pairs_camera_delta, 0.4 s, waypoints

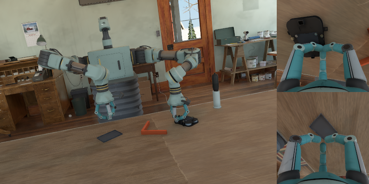R -154 137 1151, 15 96 25, -59 29 -75, 12, tips 0 -14 133, 12 7 133, -12 7 133. L 215 148 1190, 15 96 24, -49 29 -82, 0, tips 0 8 133, 7 -4 133, -7 -4 133. Base. Camera 1247, -15 -96 -24

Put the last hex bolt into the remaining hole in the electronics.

R: grip=+1 thumb thumb_x=+0 thumb_y=+0 thumb_z=+0 index index_x=-1 index_y=+0 index_z=+0 middle middle_x=+0 middle_y=+0 middle_z=+0 | L: position x=+0 y=+0 z=+0 grip=+3 thumb thumb_x=+0 thumb_y=+3 thumb_z=+0 index index_x=+2 index_y=-1 index_z=+0 middle middle_x=-2 middle_y=-2 middle_z=+0 | base forward=+0 left=+0 turn_left=+0.0
